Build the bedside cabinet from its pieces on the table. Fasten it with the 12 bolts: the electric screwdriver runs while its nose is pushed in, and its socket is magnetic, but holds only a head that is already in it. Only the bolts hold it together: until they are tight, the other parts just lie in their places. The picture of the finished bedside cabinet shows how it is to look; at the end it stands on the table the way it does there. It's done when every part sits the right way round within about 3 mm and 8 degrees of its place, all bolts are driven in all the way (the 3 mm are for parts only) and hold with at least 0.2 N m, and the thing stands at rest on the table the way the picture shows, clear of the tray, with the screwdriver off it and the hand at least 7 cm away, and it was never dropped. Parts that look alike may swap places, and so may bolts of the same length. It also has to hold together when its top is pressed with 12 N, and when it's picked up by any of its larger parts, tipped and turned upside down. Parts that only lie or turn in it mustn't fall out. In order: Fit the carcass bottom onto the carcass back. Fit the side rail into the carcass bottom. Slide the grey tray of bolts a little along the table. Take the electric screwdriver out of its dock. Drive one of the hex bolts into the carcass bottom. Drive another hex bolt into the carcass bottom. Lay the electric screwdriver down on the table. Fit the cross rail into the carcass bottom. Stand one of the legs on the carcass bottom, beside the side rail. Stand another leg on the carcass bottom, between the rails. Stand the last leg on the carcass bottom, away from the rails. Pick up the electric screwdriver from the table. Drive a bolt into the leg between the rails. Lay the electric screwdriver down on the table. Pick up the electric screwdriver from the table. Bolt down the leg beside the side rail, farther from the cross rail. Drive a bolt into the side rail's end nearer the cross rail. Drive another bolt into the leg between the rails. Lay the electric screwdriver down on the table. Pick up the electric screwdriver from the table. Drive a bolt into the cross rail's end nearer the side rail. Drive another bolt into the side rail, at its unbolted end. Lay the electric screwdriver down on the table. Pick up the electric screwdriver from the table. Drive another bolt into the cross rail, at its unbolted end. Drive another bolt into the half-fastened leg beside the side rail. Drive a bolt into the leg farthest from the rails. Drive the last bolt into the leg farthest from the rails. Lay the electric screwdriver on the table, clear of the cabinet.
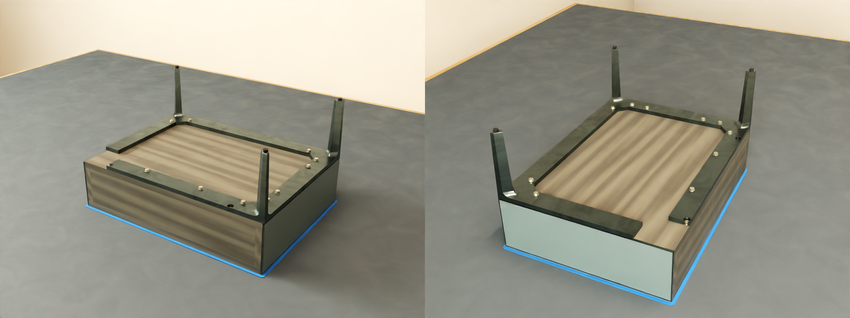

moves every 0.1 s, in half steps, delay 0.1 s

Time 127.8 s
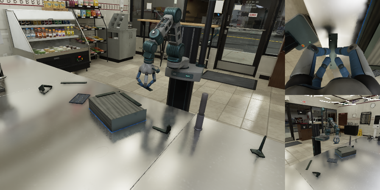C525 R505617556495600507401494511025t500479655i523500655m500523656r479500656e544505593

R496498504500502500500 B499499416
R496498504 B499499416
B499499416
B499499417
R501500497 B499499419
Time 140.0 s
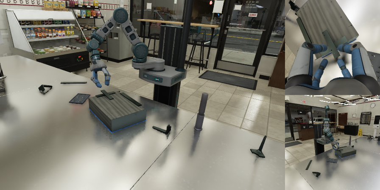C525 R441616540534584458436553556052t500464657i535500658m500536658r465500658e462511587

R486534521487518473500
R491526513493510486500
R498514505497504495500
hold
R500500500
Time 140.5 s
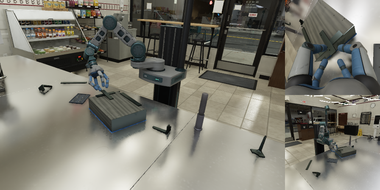C525 R438622544543571444457570557052t500464657i535500658m500536658r465500658e447522596

hold
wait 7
R502502499t500501500i497500499m500496499r504500499
R504508496t500505498i492500497m500491497r508500497
R508514489t500508498i487500496m500487496r513500496
R511516481500498500500t500507498i488500496m500488496r511500496
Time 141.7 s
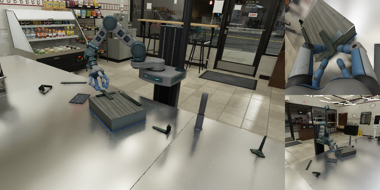C525 R438624544543571444457570557044t500467656i531500656m500531656r469500656e447523596

R512516479i494500498m500494498r506500498
R511512481t500504499i495500499m500495499r505500499
R511506486m500496499
R508504489t500503500i496500500r504500500
R505502493t500495503i511500504m500510504r489500504
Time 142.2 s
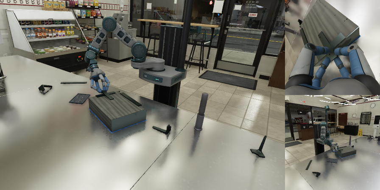C525 R441627539543571445457570557026t500475654i521500654m500520653r479500654e446524592

Ri513500505r487500505
hold
Rt500505500i496500501m500497501r504500501
Rt500503500i497500499m500499500r503500499
Rt500504499i491500497m500494498r509500497
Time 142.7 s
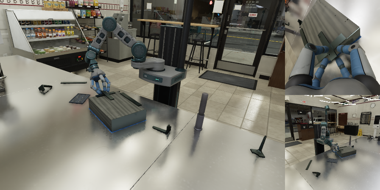C525 R442627538543571445457570557034t500474657i528500658m500527657r472500658e446524591

Rt500507497i487500495m500489496r513500495
Rt500508497i487500495m500488496r513500495
hold
Rm500495498r507500497
hold
hold
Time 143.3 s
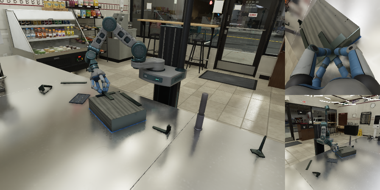C525 R442627538543571445457570557017t500481655i521500655m500518654r480500655e446524591

hold
hold
hold
hold
hold
hold
hold
hold
hold
hold
hold
hold
hold
hold
hold
hold
hold
hold
hold
hold
hold
hold
hold
hold
hold
hold
hold
hold
hold
hold
hold
hold
hold
hold
hold
hold
hold
hold
hold
hold
hold
Rt500498501i497500499m500501500r503500499
Rt500499500i494500498m500498499r506500498
Rt500501500m500497499
Ri493500497r507500497
Rt500501500
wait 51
R499498498t500504497i486500493m500490494r514500493
R499494498t500511494i477500487m500480488r523500487
R502484499t500512493i474500484m500479486r526500484
R504468500t500508496i475500485m500480488r525500485
R507452496t500503498i475500484r526500484
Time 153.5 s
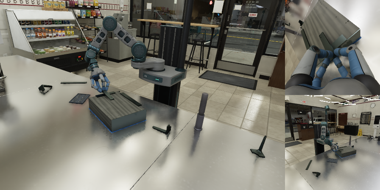C525 R442624538543571445457570557004t500490650i519500655m500514652r481500655e447523591

R512440488t500502499i474500484
R514434479498498501500m500483489
R516436474496496502500m500485490
R514444475493488508500t500504498m500487492
R511456481483472520500t500505497m500489493
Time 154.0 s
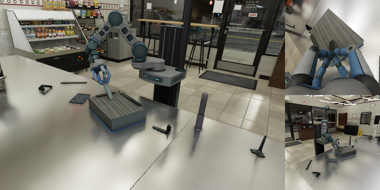C525 R445608534543571444454570555001t500489651i519500655m500509650r481500655e456515590

R508468489473456531500
R503478496465444542500m500490494
R500484500460438549500
R502488499458436550500i474499484r526499484
R502492499460436549500i474499484r526499484
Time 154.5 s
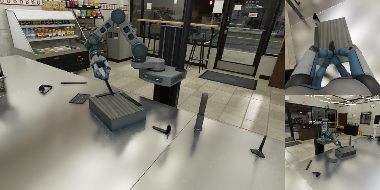C525 R446601531543571444416555505001t500489651i519500655m500509650r481500655e461511590

R502496499460436549500i474499484r526499484
R503498501461436551500i474499484r526499484
R501498502459436552500i474499484m500491495r526499484
R500498500459436552500i474498484r526498484
R500500500461434551500i474498484r526498484
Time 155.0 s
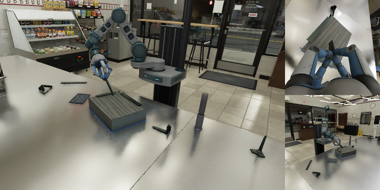C525 R447600531543571444419502442001t500489651i519500655m500509651r481500655e461510591

R501500502461434551500i474498484r526498484
R500500500461436551500i474498483r526498483
R498500501461436551500i474498483r526498483
R500502500461434551500i474498483r526498483
R500504500461436551500i474498483r526498483
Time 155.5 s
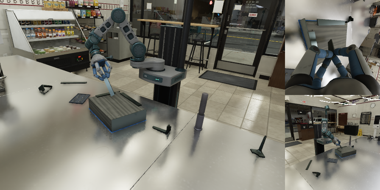C525 R447600531543571444477448417001t500489650i519500655m500510651r481500655e460510592

R501506502461438551500i474497483r526497483
R502510504464444545500i474497483m500491495r526497483
R498520505474456533500i474497483r526497483
R494532510484472521500i473497483r526497483
R486544516492488511500i473497483r526497483
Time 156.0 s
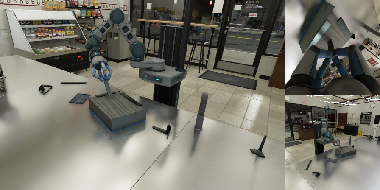C525 R447604532543571444538429441001t500489650i519500655m500510651r481500655e458511594

R483556520i473497483r527497483
R483564520i473497483m500492496r527497483
R488564517t500506497i474496484m500493496r526496484
R492554515t500507496i475496484r525496484
R494544510t500508495i476496484m500495497r524496484
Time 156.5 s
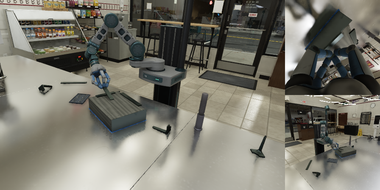C525 R443621538543570443542429444002t500487652i518500654m500508650r482500654e447520595

R493534504t500509494i476496484r524496485
R496524502i476496485m500496499r524496485
R498516501t500511493i476495485r524495485
R500510500i476495485m500496500r524495485
Rt500512492i476495485m500497500r524495485
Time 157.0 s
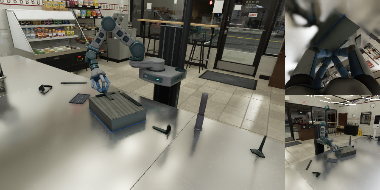C525 R442626538543570443542428444004t500485653i518500654m500509650r482500654e443524595

Ri476495485r524495485
Ri476495485r524495485
Rt500513491i476495485m500497500r524495485
Ri476495485m500498501r524495485
Rt500509494i484497491m500499500r516497491
R500500500t500502499i496499498r504499498
Rt500498500i502500500m500501500r498500500
Rt500496500i503500500m500504500r497500500
R500498500501500502500t500499500i500500499m500502501r500500499
R497498504t500498500i502500500m500503501r498500500
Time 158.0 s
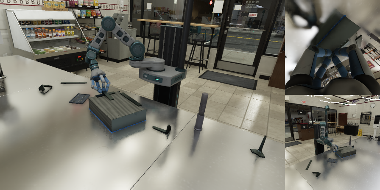C525 R442627538543570443542429443010t500482653i521500654m500511650r479500654e444524595

R492494511t500490502i510500501m500513503r490500501
R486482516502498504500t500484503i516500502m500519505r484500502
R487468515504494507500t500485503i513500502m500519505r487500502
R497458504506488517500t500491502i508500502m500514504r492500502
R506454490510480529500t500495501m500509502r496500501
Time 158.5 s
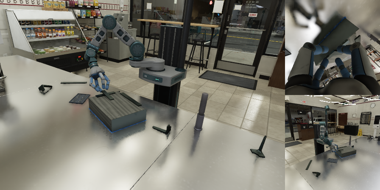C525 R440622542541573446547432443045t500466656i534500656m500530655r466500656e448518596

R518458478516472537500i502500501r498500501
R523466471518466540500m500503501
R527476469520462541500t500499501
R526484471524462539500
R525490470525460537500
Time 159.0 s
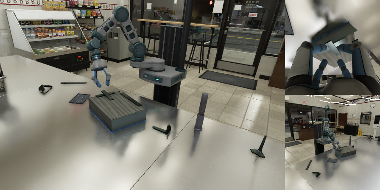C525 R444613536525592468580462454055t500463657i537500657m500537657r463500657e472505586

R525494470527458536500
R522498469528460533500
R520500472525464528500
R514502479521474519500
R510502488513484513500
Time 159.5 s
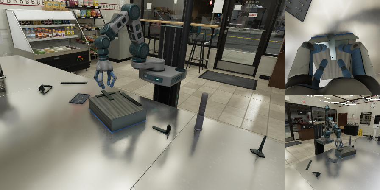C525 R449612530506600493597493479056t500462658i537500657m500537657r463500657e483504577

R506502495506492508500
hold
hold
hold
hold
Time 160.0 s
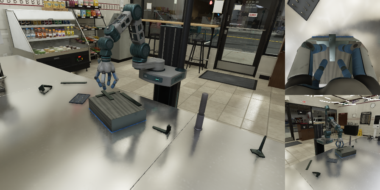C525 R450613529500600500599500486056t500462658i537500657m500537657r463500657e486504574

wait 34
R501504497502500499500t500503499i497500499m500496499r503500499
R503510496503500501500t500506498i492500498m500492498r508500498
R504522494504500504500t500509497i487500496m500487496r513500496
R505532493508500507500t500499501i501500501m500501501r499500501
R504536494508500507500
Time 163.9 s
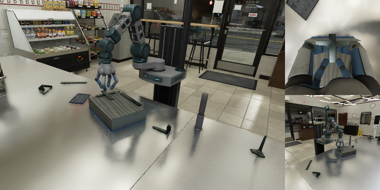C525 R450617528497600504599503486040t500469656i528500655m500528655r472500655e485505569

R504536494506500504500
R504530498504500503500
R502522499
R500512500i501500500m500501500
hold
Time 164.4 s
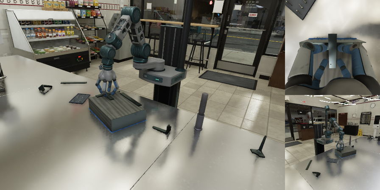C525 R451624527495600507599506486051t500464658i535500658m500535658r465500658e484508564

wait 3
R500500500t500501500i499500500m500499500r501500500
R500502500
R500506500
R498506501
R498506501
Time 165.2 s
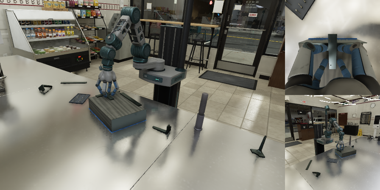C525 R451625527495600507599506486050t500465658i535500657m500535658r466500658e483508563

R498504501
R500504500
R500504500
R502506499
R500500500
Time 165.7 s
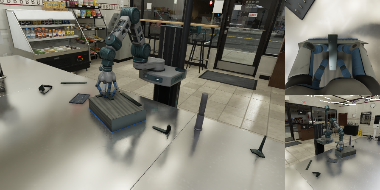C525 R450626527495600507599506486050t500466658i534500657m500535658r466500658e483508563

hold
R500500500
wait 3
Rt500503500i498500500m500497500r503500500
Rt500506500i495500500m500495500r505500500
Ri495500500m500495500r505500500
Rt500506500i495500500m500495500r505500500
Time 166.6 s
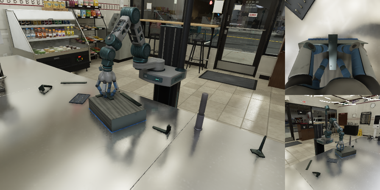C525 R450626527495600507599506486045t500468658i533500657m500532658r468500658e483508563

Rt500506500i495500500m500495500r505500500
Rt500506500i495500500m500498500r505500500
Rt500502499i497500499m500497499r502500499
Rt500505497i492500496m500491496r508500496
hold
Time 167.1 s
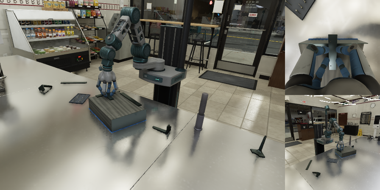C525 R450625527495600507599506486034t500474658i527500657m500528657r474500657e483508563

Rr506500497
Rt500504499i495500498m500494498r505500498
Rt500504499i494500498m500494498r506500498
Rt500505498i493500497m500492497r507500497
Ri492500497m500491497r509500497
Rt500506497i490500496m500490496r510500496
Rt500507497m500489495r511500495
Rt500508497i488500495m500488495r512500495
Ri487500494m500486494r513500494
Rt500509496i486500494r514500494
Rt500510496i484500493m500484493r516500493
R500504500t500511495i483500492m500483492r517500492
Rm500482492
hold
R500502500
R500498500
R500496500
R500492500m500482491
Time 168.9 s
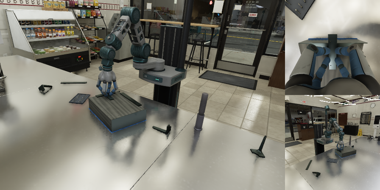C525 R451625527495600507599506486027t500477656i524500656m500524656r477500656e483508563

R500490500
R502486499
R504484498500502500500
R509482491500508500500
R514484479498516501500
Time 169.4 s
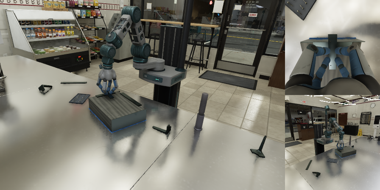C525 R451621526495600507598506483027t500477656i524500656m500524656r477500656e485507565

R526486467498528501500
R536488455498538501500
R542492446496544500500
R548496438496550500500
R551496437496554500500
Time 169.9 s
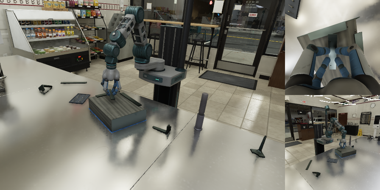C525 R460619515496600505589506454027t500477656i524500656m500524656r477500656e490507560

R557498438496554500500
R554500438496554500500
R550502435496556500500
R551502432496556500500
R551498432496554500500
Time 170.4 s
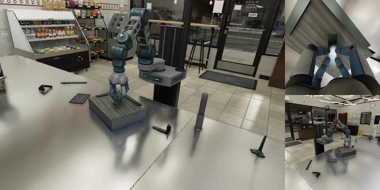C525 R474619497498600503554504416027t500477656i524500656m500524656r477500656e497510549

R549496433496554500500
R549498433497556499500
R547502437497554499500
R541508444497548499500
R533510454497540499500
